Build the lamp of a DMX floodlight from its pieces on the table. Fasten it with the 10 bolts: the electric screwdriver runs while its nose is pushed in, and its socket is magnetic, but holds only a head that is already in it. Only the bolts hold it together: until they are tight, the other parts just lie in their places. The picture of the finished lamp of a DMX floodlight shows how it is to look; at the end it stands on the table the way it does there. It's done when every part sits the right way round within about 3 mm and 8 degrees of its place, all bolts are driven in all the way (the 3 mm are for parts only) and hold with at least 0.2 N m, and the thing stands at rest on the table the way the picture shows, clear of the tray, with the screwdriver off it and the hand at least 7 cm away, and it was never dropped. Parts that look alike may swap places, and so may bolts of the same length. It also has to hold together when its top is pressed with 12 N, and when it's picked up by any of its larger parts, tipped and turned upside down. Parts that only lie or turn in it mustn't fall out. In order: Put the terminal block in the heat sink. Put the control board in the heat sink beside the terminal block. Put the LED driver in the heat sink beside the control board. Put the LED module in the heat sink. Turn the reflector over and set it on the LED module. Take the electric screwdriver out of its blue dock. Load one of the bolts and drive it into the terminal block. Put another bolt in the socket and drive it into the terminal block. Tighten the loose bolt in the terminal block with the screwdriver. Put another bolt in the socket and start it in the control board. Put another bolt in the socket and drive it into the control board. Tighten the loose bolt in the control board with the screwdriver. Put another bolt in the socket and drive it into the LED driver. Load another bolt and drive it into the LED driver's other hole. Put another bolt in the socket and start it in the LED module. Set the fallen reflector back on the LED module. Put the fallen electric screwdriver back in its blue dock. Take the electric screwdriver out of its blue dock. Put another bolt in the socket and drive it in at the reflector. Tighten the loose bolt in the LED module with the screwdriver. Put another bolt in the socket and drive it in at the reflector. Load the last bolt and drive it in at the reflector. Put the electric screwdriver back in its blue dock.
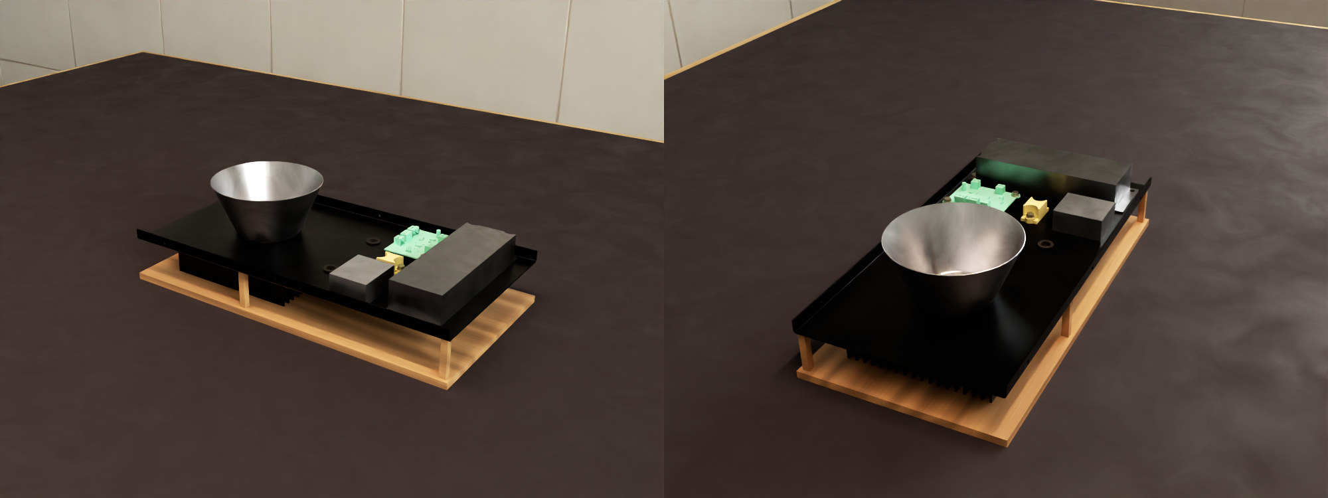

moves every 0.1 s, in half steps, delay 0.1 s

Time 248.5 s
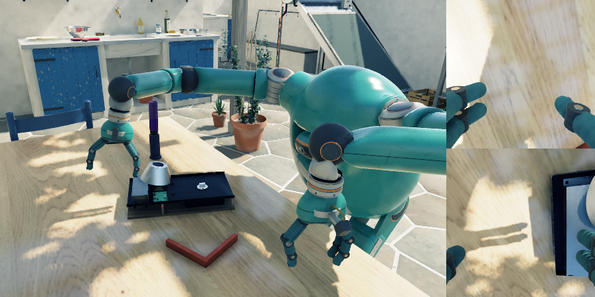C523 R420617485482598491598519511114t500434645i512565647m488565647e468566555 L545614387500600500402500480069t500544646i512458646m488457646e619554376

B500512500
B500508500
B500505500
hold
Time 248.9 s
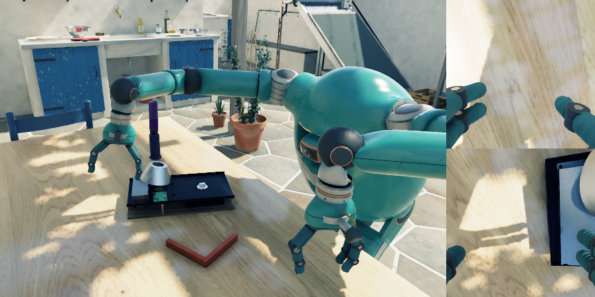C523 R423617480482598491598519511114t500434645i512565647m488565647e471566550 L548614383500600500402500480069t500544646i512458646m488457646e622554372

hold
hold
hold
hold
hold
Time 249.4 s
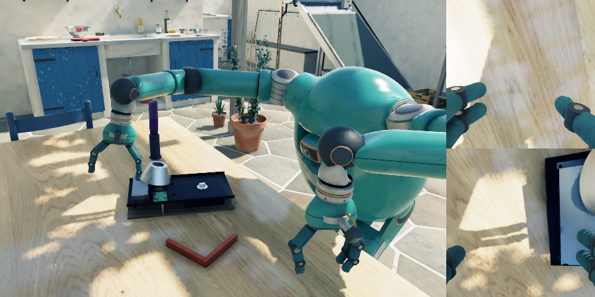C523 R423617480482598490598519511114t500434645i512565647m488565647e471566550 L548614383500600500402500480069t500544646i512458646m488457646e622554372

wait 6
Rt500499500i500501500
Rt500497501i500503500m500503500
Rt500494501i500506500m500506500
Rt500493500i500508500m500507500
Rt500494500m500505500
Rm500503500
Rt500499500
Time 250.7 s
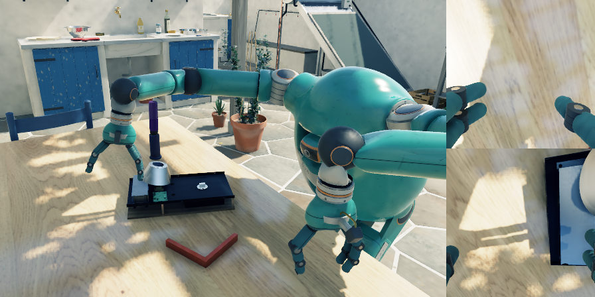C523 R423617480482598490598519511126t500426646i512574647m488573646e471566550 L548614383500600500402500481069t500544646i512458646m488457646e622554372

hold
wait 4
R503496502t500507500i500492500m500492500
R508488505t500512500i500488500m500488500
R525480514i500489500m500488500
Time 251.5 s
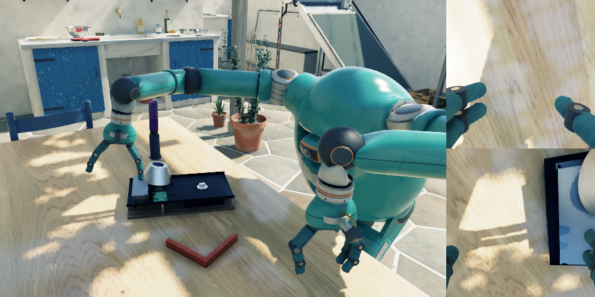C523 R424617480482598490598519511126t500427646i512572647m488572647e471566550 L548614383500600500402500480069t500544646i512458646m488457646e622554372

R547478526t500509499i500490499m500489499
R566482538t500506500i500490500m500489500
R578494546t500506500i500489500m500488500
R585502549t500506500i500489500m500488500
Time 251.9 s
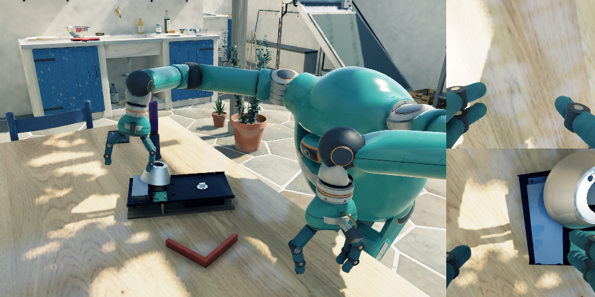C523 R433613485482598490598519511099t500440646i512557647m488556646e472564560 L548614383500600500402500481069t500544646i512458646m488457646e622554372

R589506551t500507500i500489500m500488500e518486571
R585506549t500507500i500489500m500488500
R578510546t500508500i500489500m500488500
R559512534t500509500i500488500m500488500
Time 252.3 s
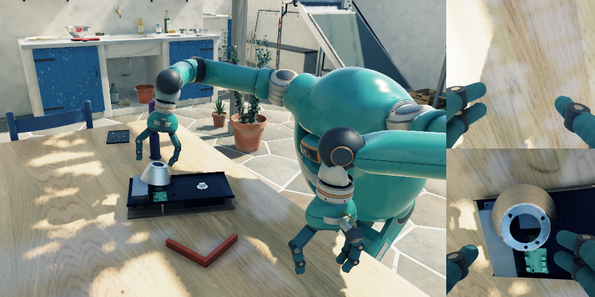C523 R451613496481598490597520511078t500448646i512544647m488542647e475562575 L548614383500600500402500480069t500544646i512458646m488457646e622555372

R533518519t500509500i500488500m500488500
R512520508t500509500i500489500m500495500
R503512502t500509500i500494500m500495500
Rt500512500i500495500m500496500
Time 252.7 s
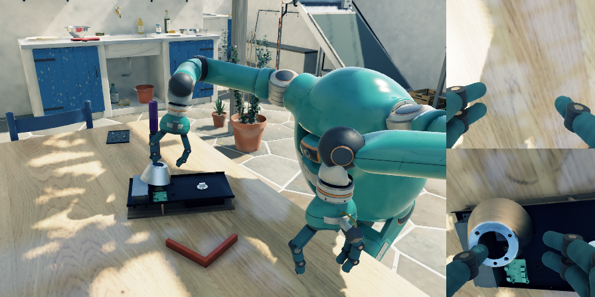C523 R459617501482598490598519511055t500458646i512531647m488530647e477562581 L548614383500600500402500480069t500544646i512458646m488457646e622555372

Rt500512500
Rt500506499i500494499m500494499
Rt500513496i500489497m500489497
Rt500502500i500501500m500501500
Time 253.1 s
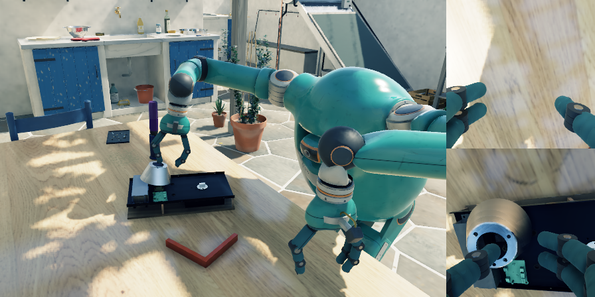C523 R459617501482598491598519511036t500471646i512524647m488524646e477562581 L548614383500600500402500480069t500544646i512458646m488457646e622555372

Rm500504501
Ri500506501
hold
hold
hold
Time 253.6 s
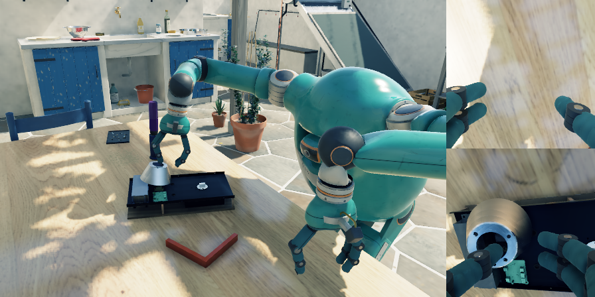C523 R459617501482598491598519511036t500473646i512526646m488526647e477562581 L548614383500600500402500480069t500544646i512458646m488457646e622555372

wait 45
R498502499
R498508499
R497516498
R498522496
R498524496
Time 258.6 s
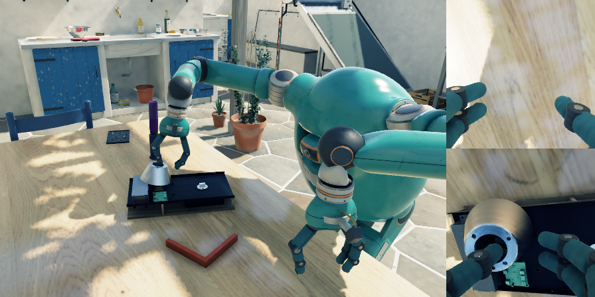C523 R459619501482598491598519511036t500473646i512526646m488526647e477562581 L548614383500600500402500480069t500544646i512458646m488457646e622555372

R497520498
R496514499500502500500
hold
R500502500
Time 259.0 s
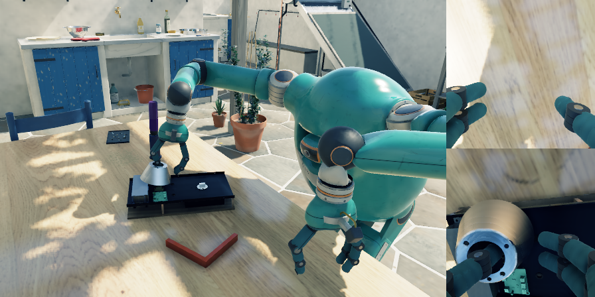C523 R458623500482598491598519510036t500473646i512526646m488526647e477564580 L548614383500600500402500480069t500544646i512458646m488457646e622555372

Rt500502500i500499500m500499500
Rt500506500i500495500m500495500
hold
Rt500506500i500495500m500495500
Rt500506500i500495500m500495500
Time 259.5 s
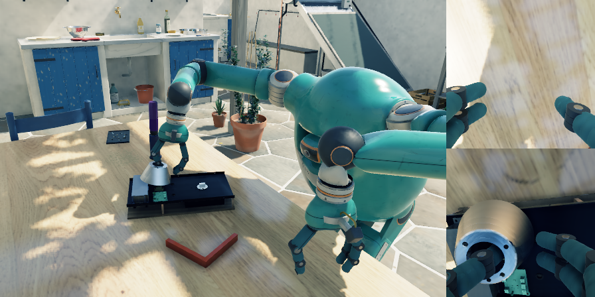C523 R458623500482598491598519510028t500477646i512523646m488523647e477564580 L548614383500600500402500480069t500544646i512458646m488457646e622555372

Rt500506500i500495500m500495500
Rt500506500i500495500m500495500
Rt500506500i500495500m500495500
Rt500506500i500495500m500495500
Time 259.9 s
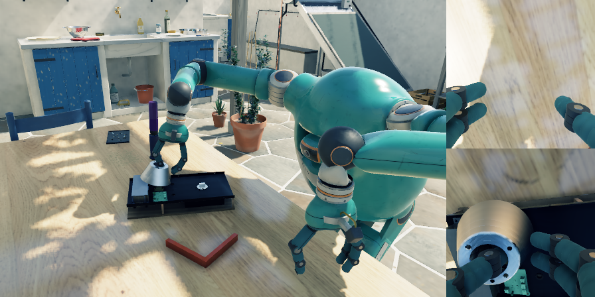C523 R458623500482598491598519510016t500484646i512517646m488517647e477564580 L548614383500600500402500480069t500544646i512458646m488457646e622555372

Rt500506500i500495500m500495500
Rt500506500i500495500m500495500
Rt500500499i500495500m500494500
Ri500500499m500494500
